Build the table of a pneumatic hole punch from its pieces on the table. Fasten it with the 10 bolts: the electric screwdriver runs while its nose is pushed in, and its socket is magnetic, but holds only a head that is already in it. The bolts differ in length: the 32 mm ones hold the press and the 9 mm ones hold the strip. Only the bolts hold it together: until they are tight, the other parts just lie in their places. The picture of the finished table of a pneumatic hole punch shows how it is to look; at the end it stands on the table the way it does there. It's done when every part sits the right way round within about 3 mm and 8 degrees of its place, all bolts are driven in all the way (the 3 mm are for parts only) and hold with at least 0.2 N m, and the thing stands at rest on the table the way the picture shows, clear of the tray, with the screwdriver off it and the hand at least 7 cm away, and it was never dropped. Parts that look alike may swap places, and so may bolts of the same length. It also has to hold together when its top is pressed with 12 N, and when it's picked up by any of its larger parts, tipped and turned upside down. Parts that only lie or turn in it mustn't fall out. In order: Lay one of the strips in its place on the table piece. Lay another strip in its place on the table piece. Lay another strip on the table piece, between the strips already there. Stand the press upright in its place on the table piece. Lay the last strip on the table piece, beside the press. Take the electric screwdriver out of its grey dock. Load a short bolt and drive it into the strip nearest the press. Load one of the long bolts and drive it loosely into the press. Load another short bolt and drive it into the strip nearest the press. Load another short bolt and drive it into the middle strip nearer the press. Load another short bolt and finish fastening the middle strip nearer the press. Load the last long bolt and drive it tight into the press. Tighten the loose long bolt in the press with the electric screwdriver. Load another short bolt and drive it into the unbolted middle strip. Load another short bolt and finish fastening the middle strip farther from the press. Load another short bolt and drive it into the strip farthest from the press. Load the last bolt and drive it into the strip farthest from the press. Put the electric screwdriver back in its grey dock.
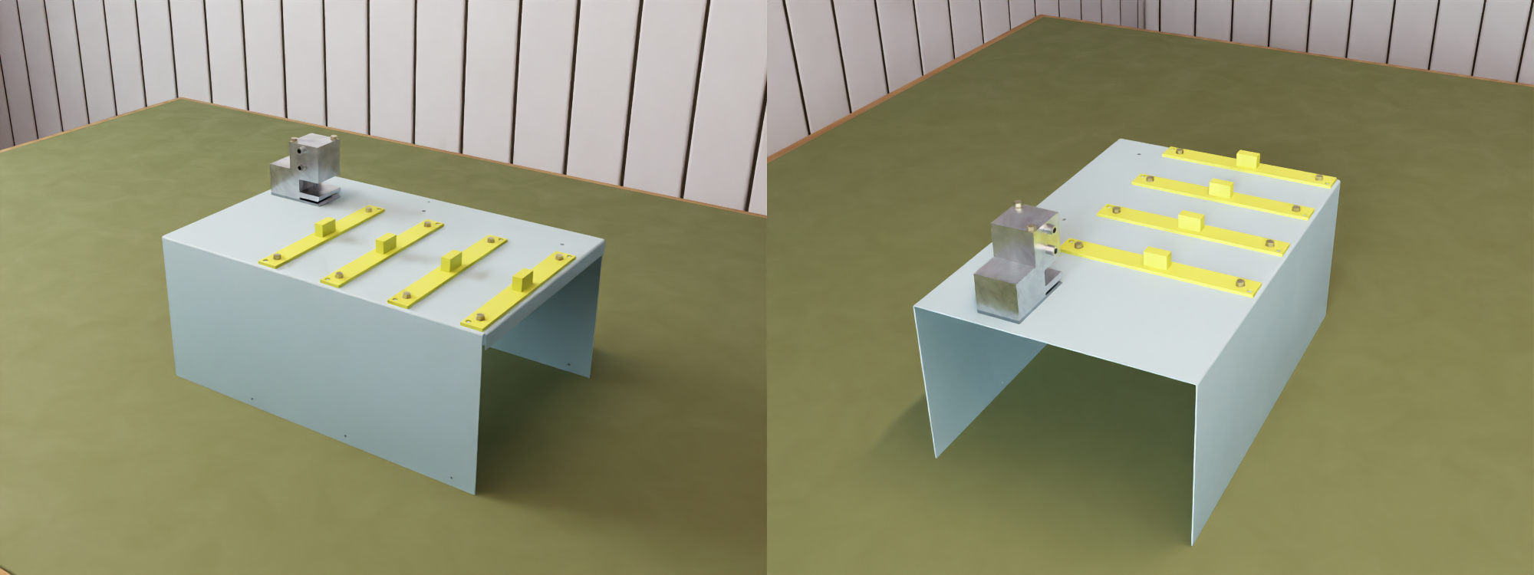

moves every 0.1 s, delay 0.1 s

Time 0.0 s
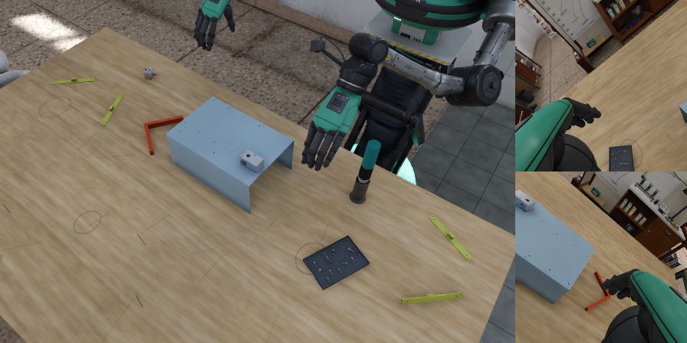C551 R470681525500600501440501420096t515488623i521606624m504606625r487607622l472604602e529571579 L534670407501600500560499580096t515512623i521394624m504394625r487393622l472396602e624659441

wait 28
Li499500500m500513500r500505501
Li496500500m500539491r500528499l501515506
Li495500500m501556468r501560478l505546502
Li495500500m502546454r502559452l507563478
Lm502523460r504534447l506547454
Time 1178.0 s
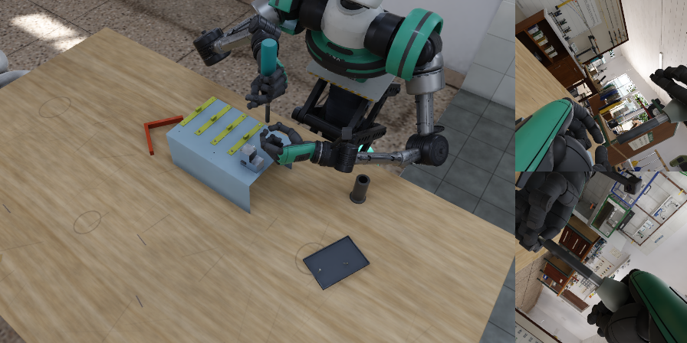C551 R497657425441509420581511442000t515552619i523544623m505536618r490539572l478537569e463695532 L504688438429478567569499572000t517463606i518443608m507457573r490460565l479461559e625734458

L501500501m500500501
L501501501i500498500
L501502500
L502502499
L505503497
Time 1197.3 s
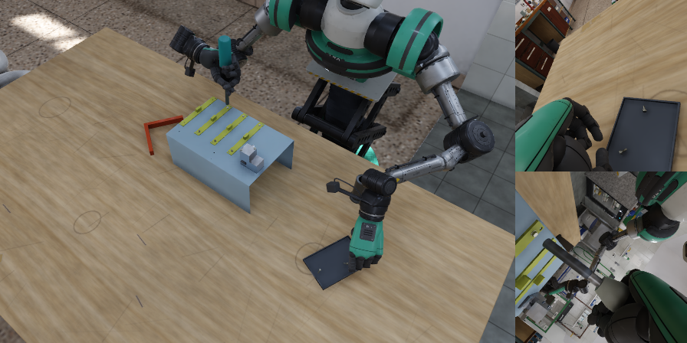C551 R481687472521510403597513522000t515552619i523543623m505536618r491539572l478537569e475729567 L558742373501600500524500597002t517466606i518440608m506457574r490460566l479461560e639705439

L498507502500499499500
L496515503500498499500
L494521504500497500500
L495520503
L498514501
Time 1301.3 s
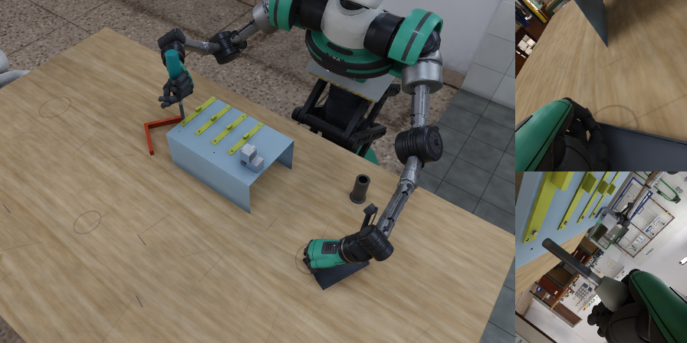C551 R438687458454508412589512455000t515553619i523543623m505536618r491539572l478538569e469724572 L540751374501600500596499471000t518460606i520447608m506456567r490458560l478459554e604703434

hold
hold
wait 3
L501501500
L500503500
L500504501
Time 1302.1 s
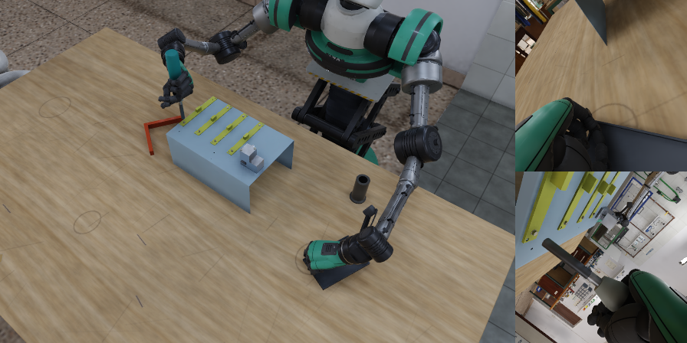C551 R438687458454508412588512455000t515553619i523543623m505536618r491539572l478538569e469723572 L540752374501600500596499471000t518460606i520447608m506456567r490458560l478459554e603703434

L500503501
L501503501
L500499500
hold
hold
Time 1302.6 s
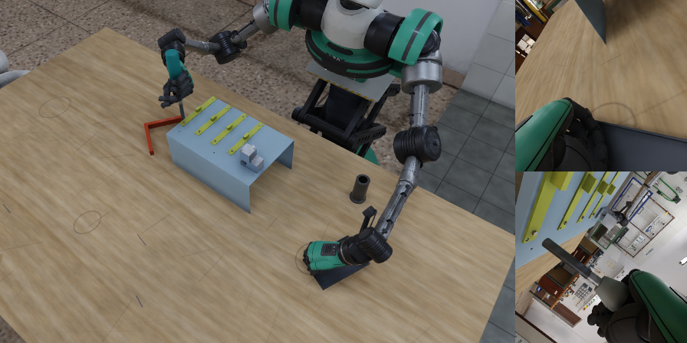C551 R438687458454508412588512455000t515553619i523543623m505536618r491539572l478538569e469723572 L540753374501600500596499471000t518460606i520447608m506456567r490458560l478459554e603703434

L501500501
hold
hold
hold
Li500502498
Lt500499500i500501500
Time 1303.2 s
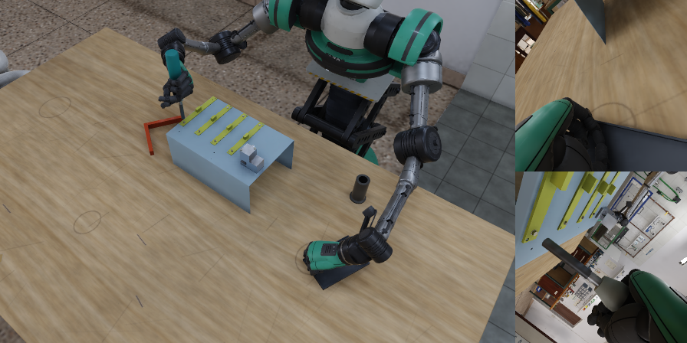C551 R438687458454508412589512455000t515553619i523543623m505536618r491539572l478538569e469723572 L540753375501600500596499471000t518460606i520447608m506456567r490458560l478459554e603703434

Lt500501500i500499500
Lt500502500
Lt500503500i500498500
Lt500503500i500497500
Rt514523485 Lt500505500i499493500m500500501r500500501l500500501
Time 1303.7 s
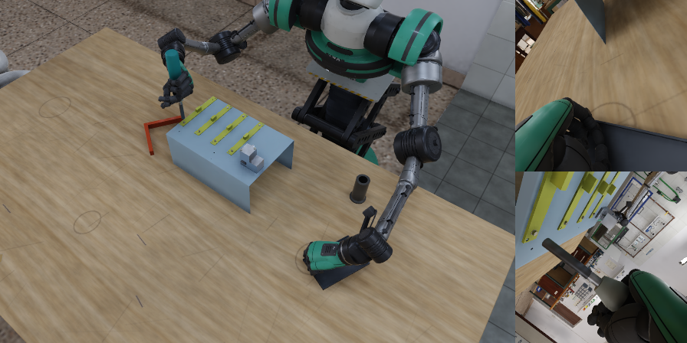C551 R438687458454508412589512455000t515553619i523543623m505536618r491539572l478538569e469724572 L540753374501600500596499471000t518462606i520447607m506456567r490458560l478459554e603703434

Li499493500m500501504r500500502l500500502
Lt500502500i499496500m500501505l500500503
Lm500500505r500500502l500500502
Lr500500502l500500502
Lm500500502
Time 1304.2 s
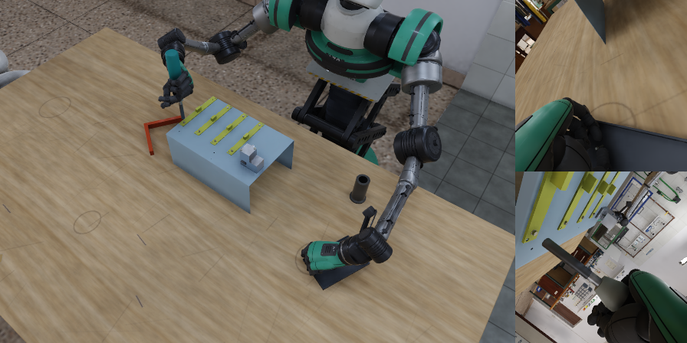C551 R438687458454508412589512455000t515553619i523543623m505536618r491539572l478538569e469724572 L540753375501600500596499471003t518466606i518440607m506457572r490458562l478460557e603703434

Lr500500502
Lm500500501l500501501
Lr500502502l501501502
hold
Lr500501501
hold
hold
hold
hold
hold
hold
hold
hold
hold
hold
Li500501500
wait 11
L500499500e506496498
Le509492496
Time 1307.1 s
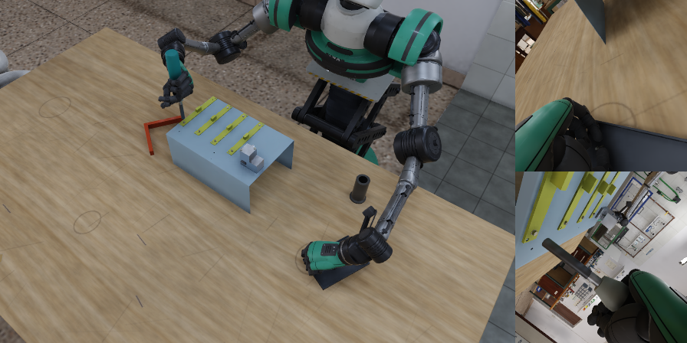C551 R438687458454508412589512455000t515553619i523543623m505536618r491539572l478538569e469724572 L540753375501600500596499471002t518466606i518440607m506457574r490460566l479461560e603703434

L501499500e509490496
L501499500500500501500e507489497
Le506488497
Le506489496
Le505489496
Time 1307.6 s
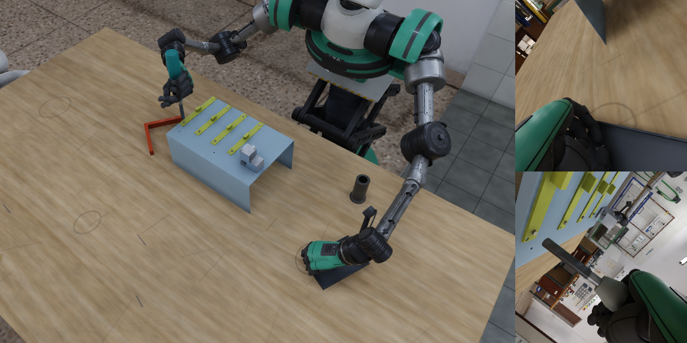C551 R438687458454508412588512455000t515553619i523543623m505536618r491539572l478538569e469723572 L540753375500600500596499471002t518466606i518440607m506457574r490460566l479461560e607698432

Le504489497
Le503488497
hold
hold
hold
